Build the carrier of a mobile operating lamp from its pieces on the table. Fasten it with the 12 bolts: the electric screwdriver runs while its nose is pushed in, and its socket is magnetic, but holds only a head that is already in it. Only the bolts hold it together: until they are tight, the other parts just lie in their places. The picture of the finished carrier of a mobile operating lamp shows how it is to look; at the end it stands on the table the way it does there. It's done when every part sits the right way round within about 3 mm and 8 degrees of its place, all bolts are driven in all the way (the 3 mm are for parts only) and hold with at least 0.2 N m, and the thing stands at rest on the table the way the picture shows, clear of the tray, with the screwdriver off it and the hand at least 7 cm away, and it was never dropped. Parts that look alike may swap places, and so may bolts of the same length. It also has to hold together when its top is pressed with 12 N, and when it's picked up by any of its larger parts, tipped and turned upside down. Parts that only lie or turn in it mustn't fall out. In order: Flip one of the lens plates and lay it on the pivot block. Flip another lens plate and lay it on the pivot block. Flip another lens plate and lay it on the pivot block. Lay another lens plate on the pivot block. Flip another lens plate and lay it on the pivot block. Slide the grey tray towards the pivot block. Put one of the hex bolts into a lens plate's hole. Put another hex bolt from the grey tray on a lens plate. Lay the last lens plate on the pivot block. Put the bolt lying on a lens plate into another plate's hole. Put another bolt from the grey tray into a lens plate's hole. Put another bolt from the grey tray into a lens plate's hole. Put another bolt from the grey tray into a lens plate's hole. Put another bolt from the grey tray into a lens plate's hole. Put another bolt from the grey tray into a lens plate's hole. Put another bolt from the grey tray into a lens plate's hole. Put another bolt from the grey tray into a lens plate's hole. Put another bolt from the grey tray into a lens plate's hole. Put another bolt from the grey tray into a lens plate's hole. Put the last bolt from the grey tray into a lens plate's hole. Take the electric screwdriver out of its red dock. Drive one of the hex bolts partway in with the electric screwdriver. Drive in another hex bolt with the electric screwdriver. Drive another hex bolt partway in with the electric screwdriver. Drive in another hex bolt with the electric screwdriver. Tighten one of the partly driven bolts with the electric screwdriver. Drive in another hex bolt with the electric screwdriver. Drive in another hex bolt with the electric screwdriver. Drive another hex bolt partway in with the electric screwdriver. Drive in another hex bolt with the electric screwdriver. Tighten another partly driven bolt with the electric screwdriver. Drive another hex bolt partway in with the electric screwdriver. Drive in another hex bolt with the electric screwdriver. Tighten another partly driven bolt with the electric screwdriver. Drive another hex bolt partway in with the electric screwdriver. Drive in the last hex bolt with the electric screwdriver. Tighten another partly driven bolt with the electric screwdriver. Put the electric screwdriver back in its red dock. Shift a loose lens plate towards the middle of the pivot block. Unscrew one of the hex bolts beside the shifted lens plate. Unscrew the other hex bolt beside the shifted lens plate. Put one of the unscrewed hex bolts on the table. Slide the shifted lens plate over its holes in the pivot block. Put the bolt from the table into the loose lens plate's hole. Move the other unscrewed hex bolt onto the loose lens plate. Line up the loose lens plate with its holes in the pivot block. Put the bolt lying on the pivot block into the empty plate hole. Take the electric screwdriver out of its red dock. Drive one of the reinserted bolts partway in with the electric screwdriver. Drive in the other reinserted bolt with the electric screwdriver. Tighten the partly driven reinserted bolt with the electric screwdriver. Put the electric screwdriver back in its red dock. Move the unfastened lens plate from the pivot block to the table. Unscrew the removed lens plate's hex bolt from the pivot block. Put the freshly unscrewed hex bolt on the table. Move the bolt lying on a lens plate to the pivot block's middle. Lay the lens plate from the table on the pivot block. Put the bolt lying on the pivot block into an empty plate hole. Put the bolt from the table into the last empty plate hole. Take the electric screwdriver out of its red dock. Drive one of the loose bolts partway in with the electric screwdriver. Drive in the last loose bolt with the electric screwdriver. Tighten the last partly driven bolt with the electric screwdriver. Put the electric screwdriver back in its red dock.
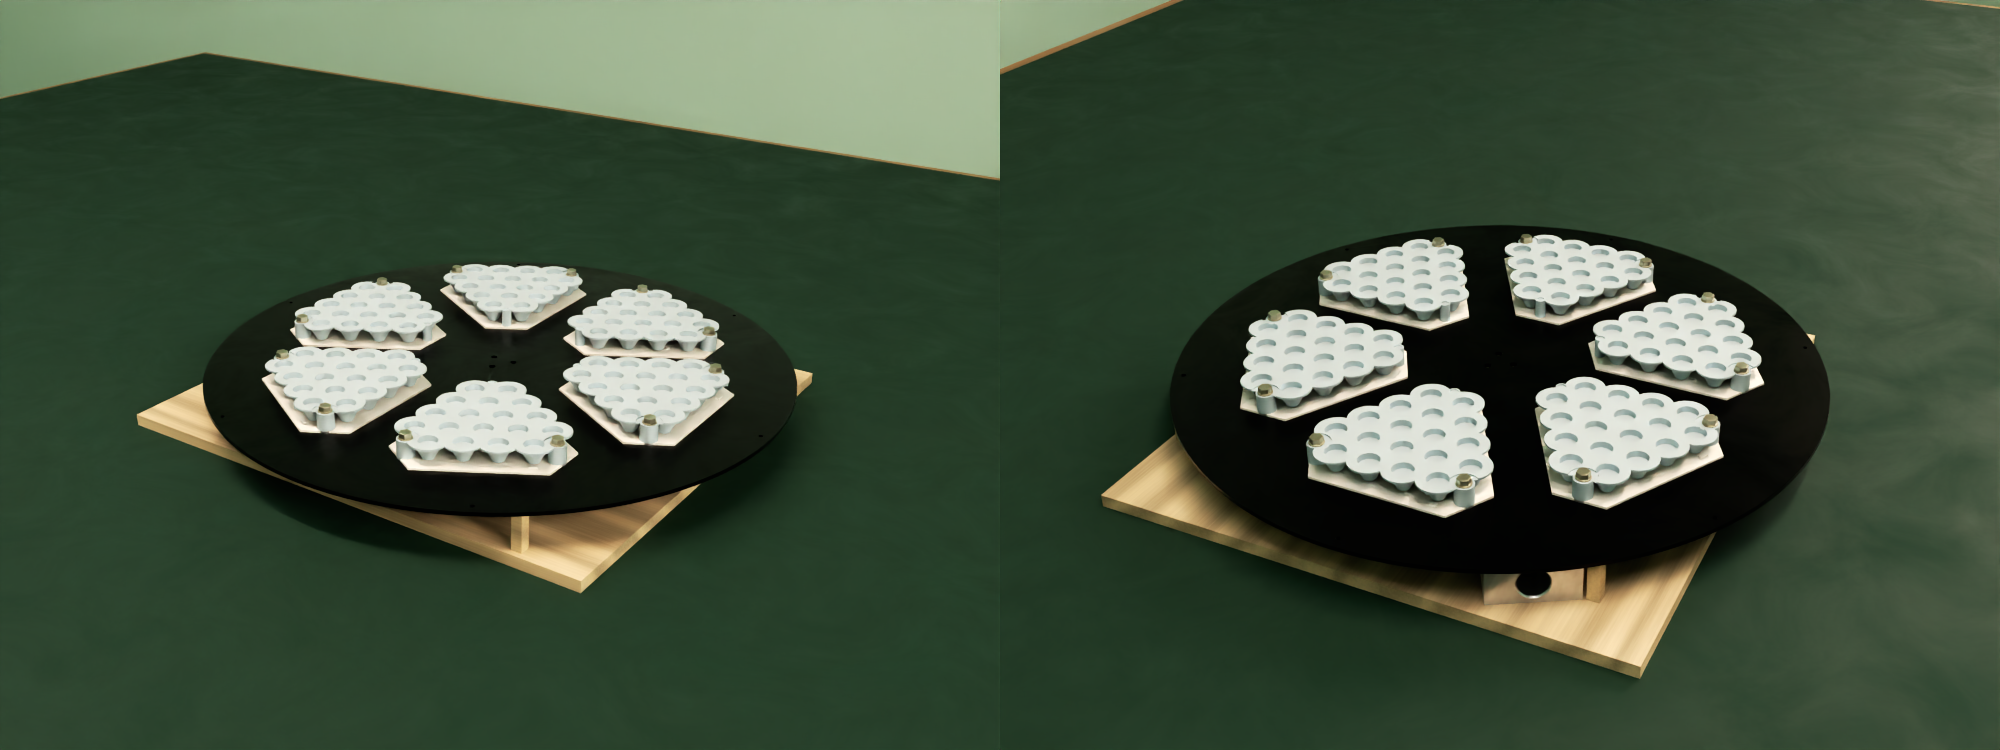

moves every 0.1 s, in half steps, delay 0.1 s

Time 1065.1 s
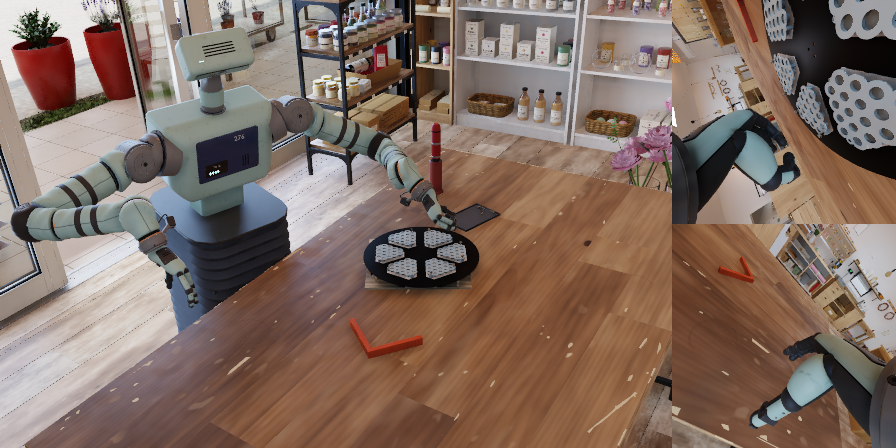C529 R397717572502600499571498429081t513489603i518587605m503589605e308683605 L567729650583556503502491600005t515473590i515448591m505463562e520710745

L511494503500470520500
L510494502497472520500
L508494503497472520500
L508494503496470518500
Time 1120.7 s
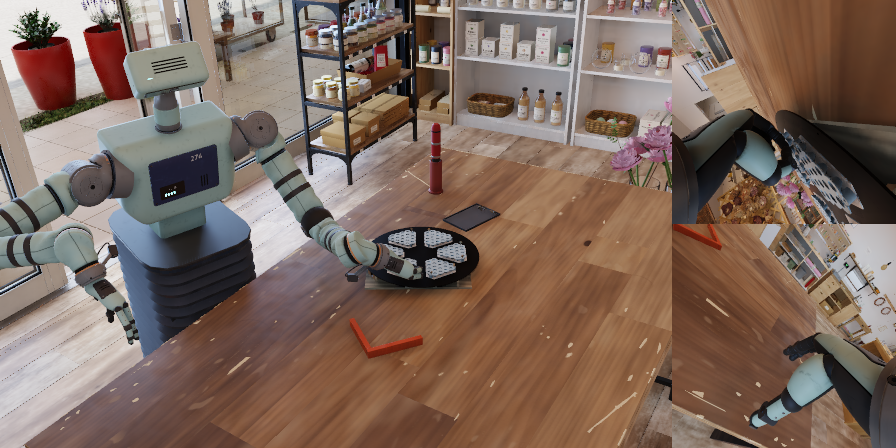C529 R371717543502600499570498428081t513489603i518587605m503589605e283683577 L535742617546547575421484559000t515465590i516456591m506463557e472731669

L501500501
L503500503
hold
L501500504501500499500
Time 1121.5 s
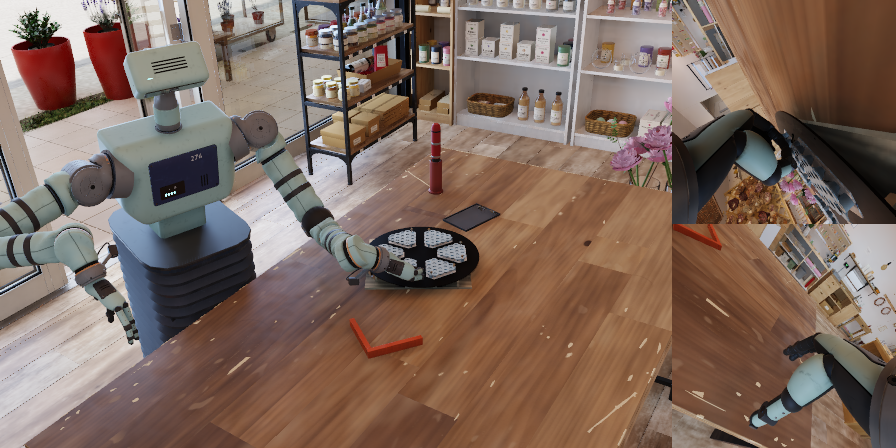C529 R371717543502600499570498428081t513489603i518587605m503589605e283683577 L535742617550542576420488559000t515465590i516457591m506463557e472731669

L496500501504500484500
L497498503504500487500
L499498504503498492500
hold
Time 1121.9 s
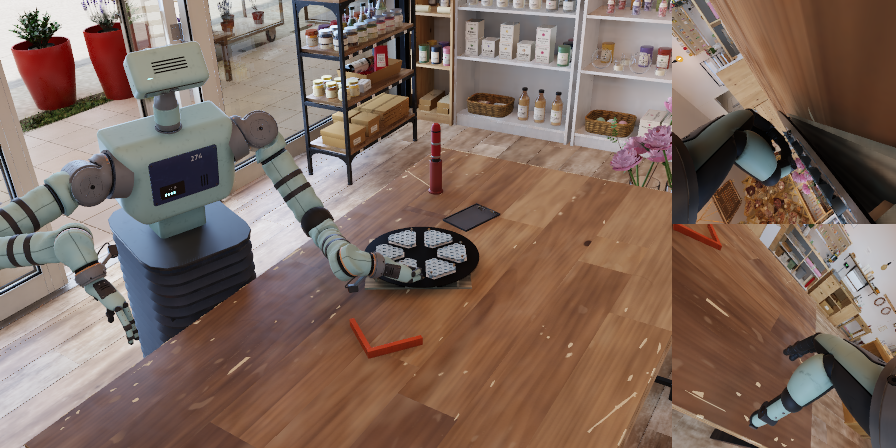C529 R371717543502600499570498428081t513489603i518587605m503589605e283683577 L534742618553534578419494558000t515465590i516457591m506463557e471731670

hold
hold
hold
hold
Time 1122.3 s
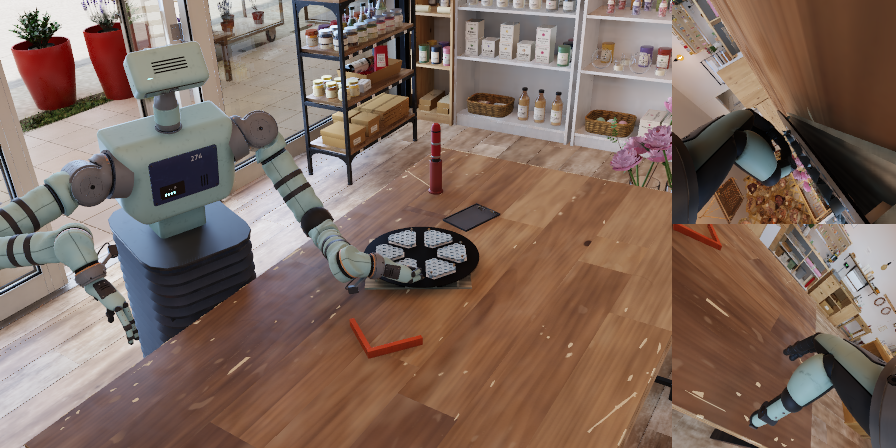C529 R371717543502600499570498428081t513489603i518587605m503589605e283683577 L534742617553534578419494558000t515465590i516457591m506463557e471731670

hold
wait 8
L499498501
L496498501
hold
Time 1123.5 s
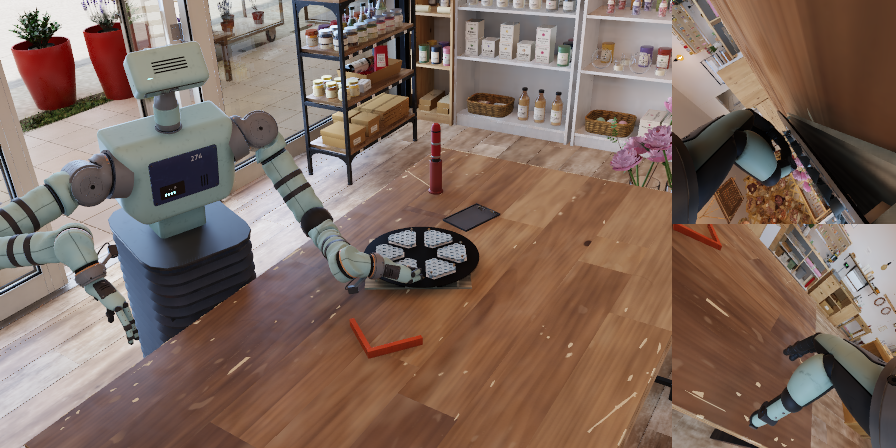C529 R371717543502600499570498428081t513489603i518587605m503589605e283683577 L534742617553534578419494558000t515465590i516457591m506463557e471731669

hold
L499496501
hold
hold
L500498503
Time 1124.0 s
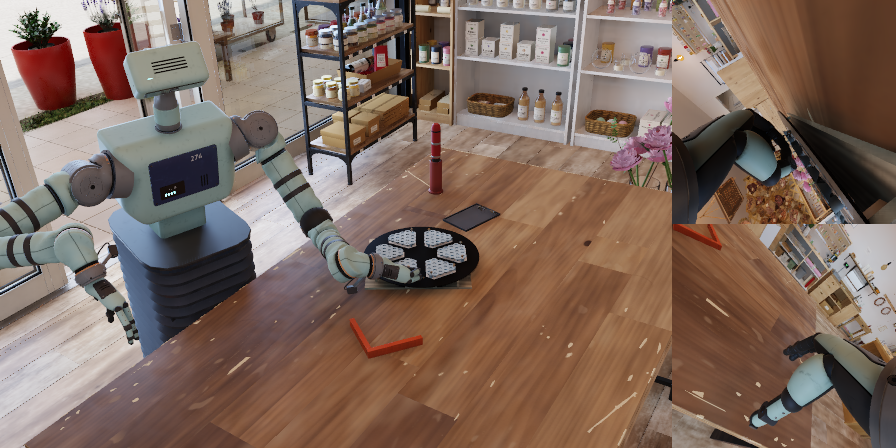C529 R371717543502600499570498428081t513489603i518587605m503589605e283683577 L534742617553534578419494558000t515465590i516457591m506463557e471731669

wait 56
L501496501t500501500i500499500m500500501
L500494500t500504500i499495501m500500503
L497486497t500508501i499492501m500500505
L494478494i499492501
L492470491
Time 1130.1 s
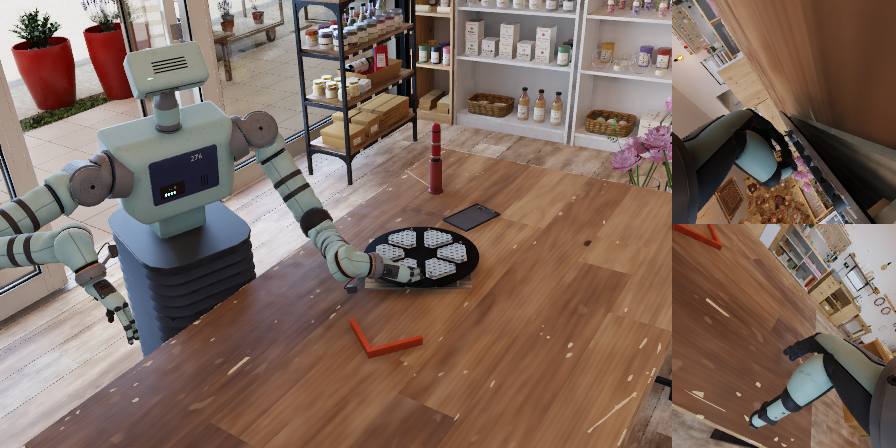C529 R371717543502600499570498428081t513489603i518587605m503589605e283683577 L533741616553534578419494558000t515470590i515451591m506463560e471731668

L489462489
L486456486501500499500
L486456483e503486477
L490464487
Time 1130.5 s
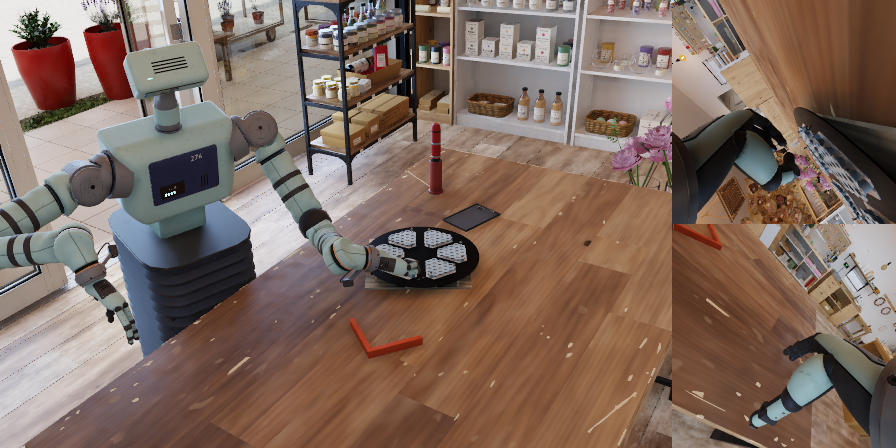C529 R371717543502600499570498428081t513489603i518587605m503589605e283683577 L530732613553534578419494558005t515473591i515448592m506463562e470729664

L493474493
hold
L499494501
hold
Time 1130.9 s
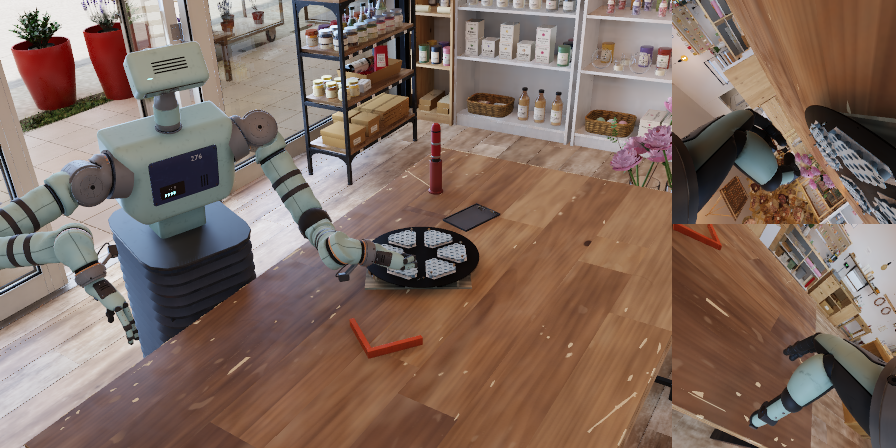C529 R371717543502600499570498428081t513489603i518587605m503589605e283683577 L529728611553534578419494558005t515473591i515448592m506463562e470728662

hold
hold
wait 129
L501498504499502501500t500501500
L501500504494504506500
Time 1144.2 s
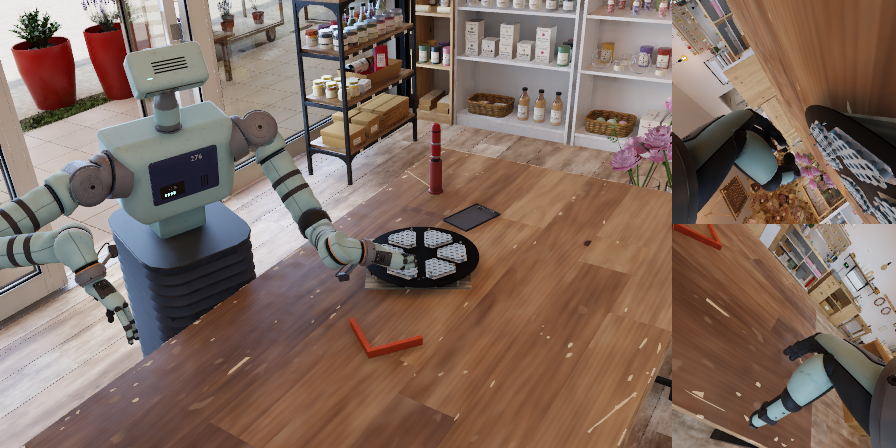C529 R371717543502600499570498428081t513489603i518587605m503589605e283683577 L529728611553534577419494558005t515474591i515448592m506463562e470728662

L503502503490508510500
L506502506484514515500
L507502507480518520500
L507502507479518521500
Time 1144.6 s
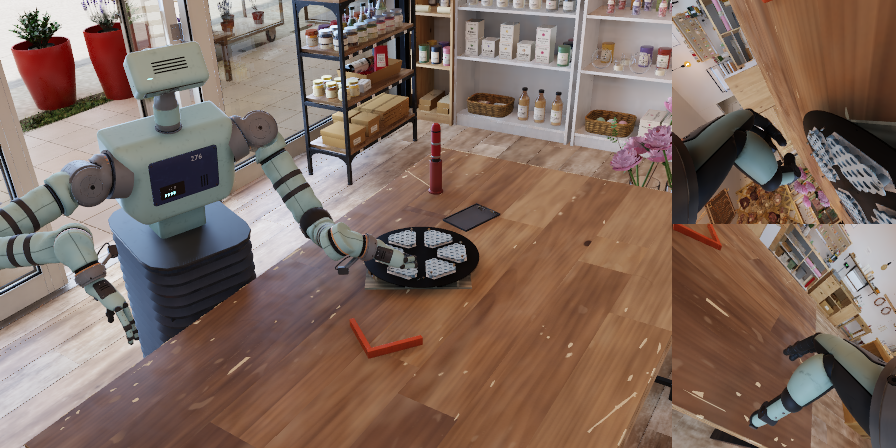C529 R371717543502600499570498428081t513489603i518587605m503589605e283683577 L530730611556548567426492567006t515474591i515448592m506463562e471730667

L508502509479518521500
L508502509479520521500
L507502507480520522500
L507504507480518522500e512502527
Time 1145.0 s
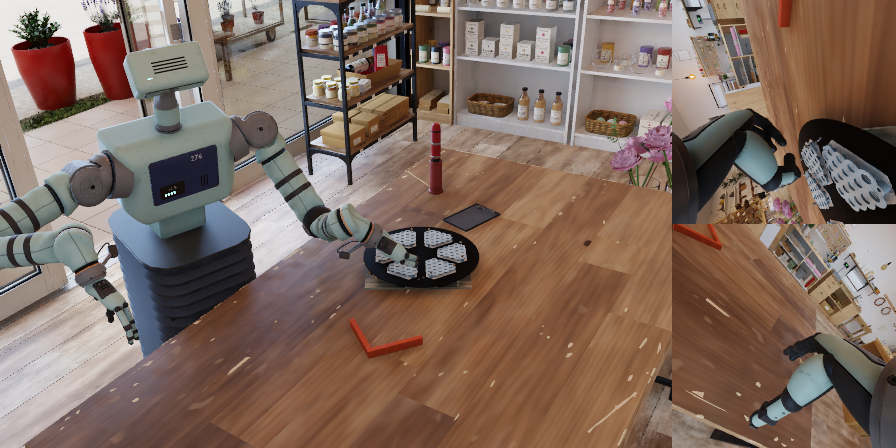C529 R371717543502600499570498428081t513489603i518587605m503589605e283683577 L532731612555567550438493578006t515474591i515448592m506463562e473732673

L508504506481518524500
L507502507484518527500
L508502506484518527500
L510504504487520527500
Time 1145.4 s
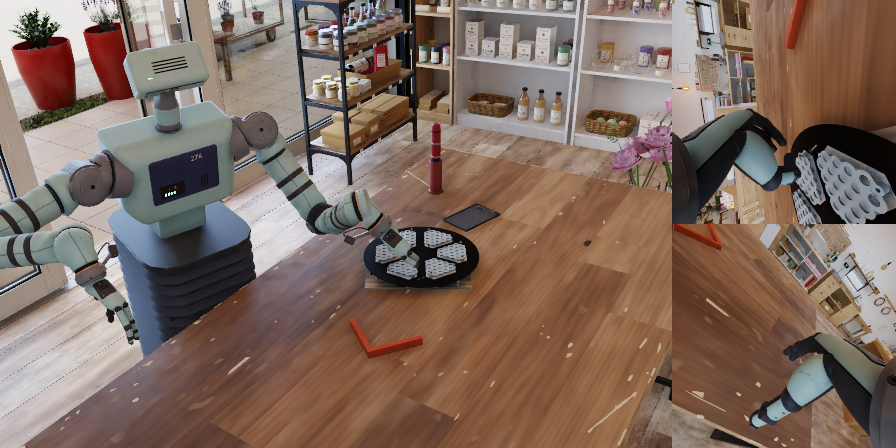C529 R371717543502600499570498428081t513489603i518587605m503589605e283683577 L533733613546582533451493587006t515474591i515448592m506463562e475732677

L510504504487520527500
L508502506486518528500
L510504507487518530500
L511506506488520528500
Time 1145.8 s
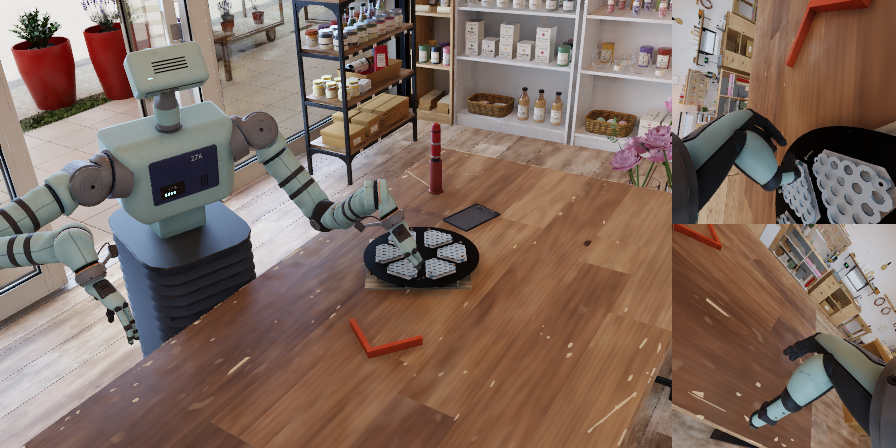C529 R371717543502600499570498428081t513489603i518587605m503589605e283683577 L535735613531593518466493594006t515474591i515448592m506463562e478731679

L510506504490520527500
L510506504491518528500
L511506506494518531500
L510504504497520531500
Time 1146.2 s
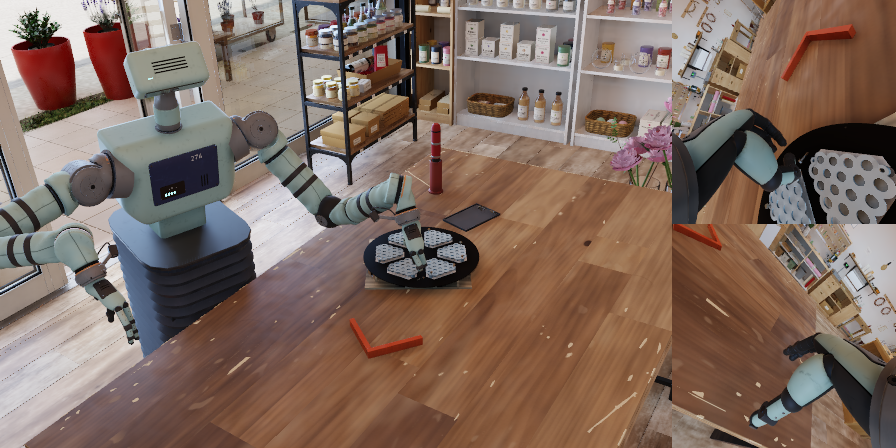C529 R371717543502600499570498428081t513489603i518587605m503589605e283683577 L537738613511599509483493598006t515474591i515448592m506463562e482727678

L510504504497520531500
L510504504495518530500
L510506504497518528500
L510508504498518527500
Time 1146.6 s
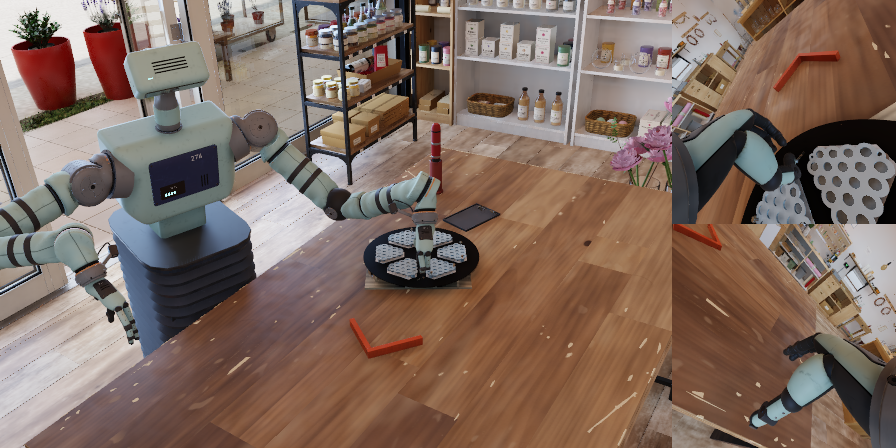C529 R372717543502600499570498428081t513489603i518587605m503589605e283683577 L539740613489599506499493600006t515474591i515448592m506463562e489719675

L510506504498516524500
L506502503498510518500
L501500501498506510500
hold
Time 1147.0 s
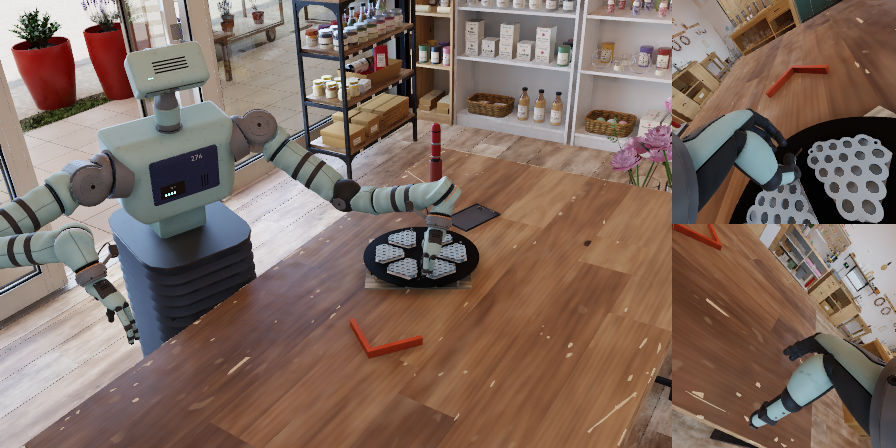C529 R372717543502600499570498428081t513489603i518587605m503589605e283683577 L540742613475597507509495599006t515474591i515448592m506463562e493712671

hold
hold
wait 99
L496498501500498500500
L493502501
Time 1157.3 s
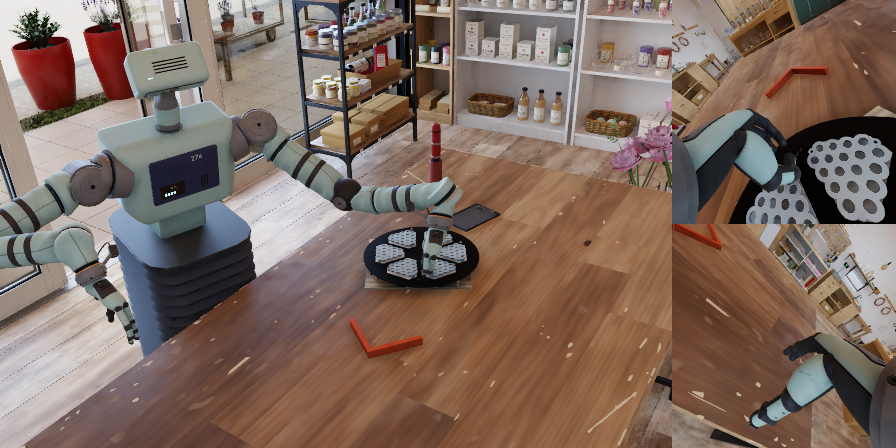C529 R372717543502600499570498428081t513489603i518587605m503589605e283683577 L540742613475597507509495599006t515474591i515448592m506463562e493712672

L491504503500498500500
L491506503500496500500
L493506501
L496508501
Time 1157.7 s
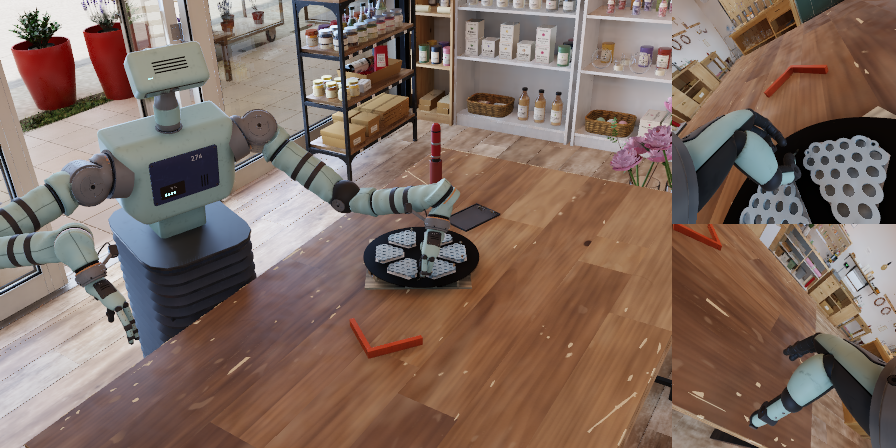C529 R372717543502600499570498428081t513489603i518587605m503589605e283683577 L539743613475597507507495600006t515474591i515448592m506463562e492715672

L497508503
L499508501
L499506501
L500506503
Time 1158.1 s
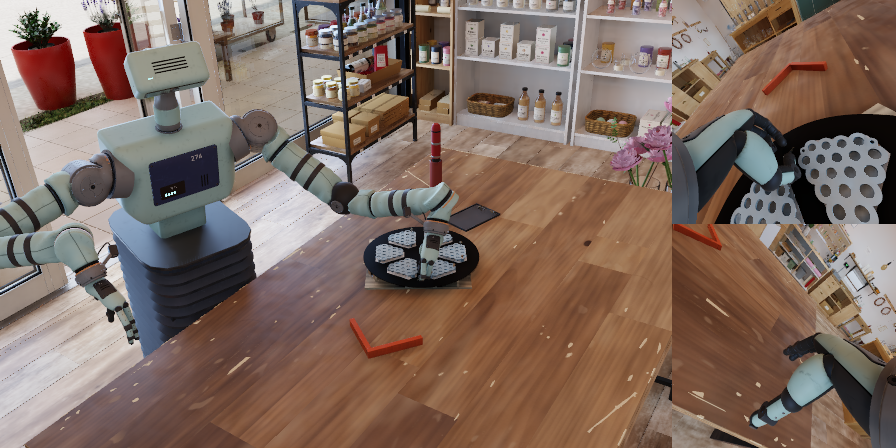C529 R372717543502600499570498428081t513489603i518587605m503589605e283683577 L538746613475597506507495600006t515474591i515448592m506463562e491715672

L500508503
L500506503
L499506501
L499506501
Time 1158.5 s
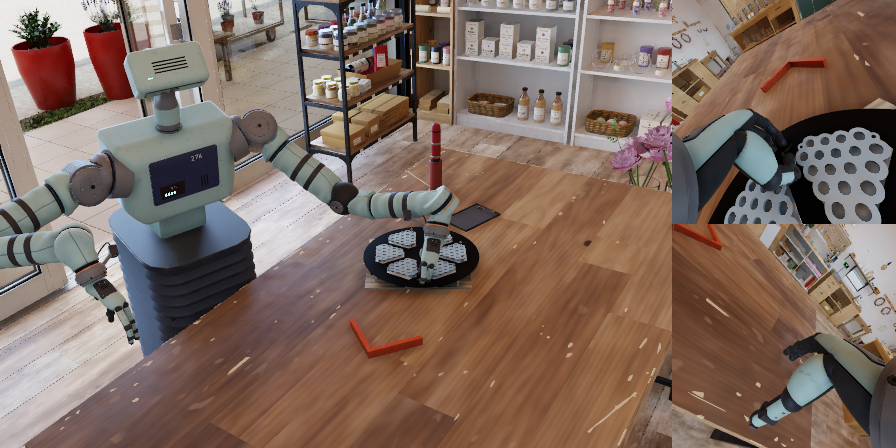C529 R371717543502600499570498428081t513489603i518587605m503589605e283683577 L539748613475597506507495600006t515474591i515448591m506463562e491715673

L499496501i500499500
hold
hold
hold
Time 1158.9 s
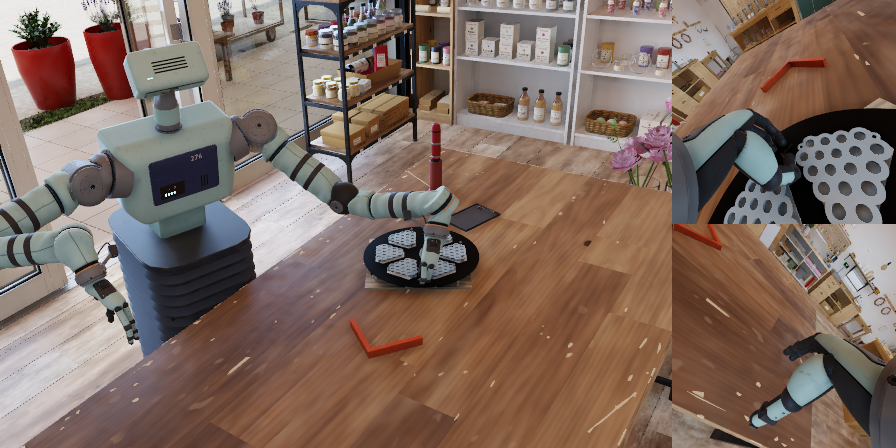C529 R372717543502600499570498428081t513489603i518587605m503589605e283683577 L539748613475597507507495600006t515474591i515447591m506463562e491715672

hold
hold
L499498501
L499500501
